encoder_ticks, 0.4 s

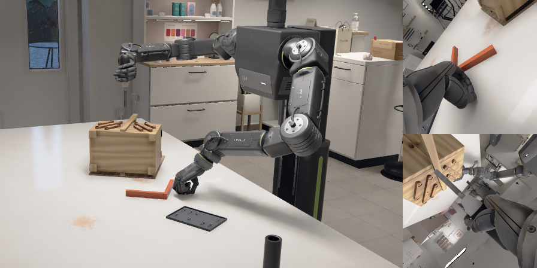R joints 38 78 -40 101 -30 50 9, 527 -283 324, 86 48 -17, -50 83 -22, 0, tips 14 41 101, 18 46 104, 4 30 98, -11 39 103, -23 40 91. L joints 39 42 -83 109 11 -58 66, 434 97 -4, 0 1 -100, -95 30 0, 0, tips 15 -34 89, 16 -45 90, 5 -37 57, -8 -33 51, -18 -33 46. Torso joints 748. Base. Camera 1152 1484 622, -47 -84 -26, -88 48 4
2475,2939,1589,3195,1709,2615,2146,0,14,41,101,18,46,104,4,30,98,-11,39,103,-23,40,91,2491,2525,1108,3291,2169,1388,2799,0,15,-34,89,16,-45,90,5,-37,57,-8,-33,51,-18,-33,46,748,0,0,2048

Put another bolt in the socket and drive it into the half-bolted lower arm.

2477,2939,1588,3195,1706,2616,2152,0,20,57,93,16,28,95,4,29,98,-11,39,103,-23,38,90,2490,2525,1108,3290,2168,1389,2799,0,15,-36,89,16,-43,90,5,-37,56,-8,-34,50,-18,-34,45,748,0,0,2048
